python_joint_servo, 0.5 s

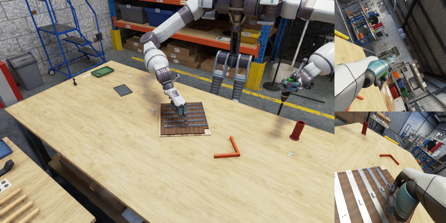R joints 61 44 -62 97 70 -52 -20, 677 -119 60, 0 0 -100, 49 87 1, 1, tips 24 43 133, 27 74 135, 8 54 93. L joints 83 88 -110 125 -85 -48 -111, 562 332 336, 51 -84 18, -85 -52 2, 0, tips 85 -117 98, 32 -65 105, 7 -58 97. Torso joints 520. Base. Camera 1591 313 844, -70 -39 -60, -47 88 -3
right.servo_j([1.072, 0.775, -1.081, 1.694, 1.228, -0.901, -0.350])
right.gripper.move(0.001)
right.move_thumb(0.024, 0.043, 0.133)
right.move_index(0.027, 0.074, 0.135)
right.move_middle(0.008, 0.054, 0.093)
left.servo_j([1.448, 1.541, -1.913, 2.182, -1.482, -0.830, -1.938])
left.gripper.move(0.000)
left.move_thumb(0.085, -0.117, 0.098)
left.move_index(0.032, -0.065, 0.105)
left.move_middle(0.007, -0.058, 0.097)
torso.move(0.520)
base.move(0.000, 0.000, 0.000)

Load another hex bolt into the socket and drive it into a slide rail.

right.servo_j([1.068, 0.775, -1.086, 1.691, 1.230, -0.895, -0.352])
right.gripper.move(0.000)
right.move_index(0.027, 0.073, 0.135)
left.servo_j([1.477, 1.319, -1.977, 2.170, -1.448, -0.860, -2.018])
left.move_thumb(0.083, -0.118, 0.099)
left.move_index(0.032, -0.064, 0.103)
left.move_middle(0.007, -0.058, 0.094)
torso.move(0.521)
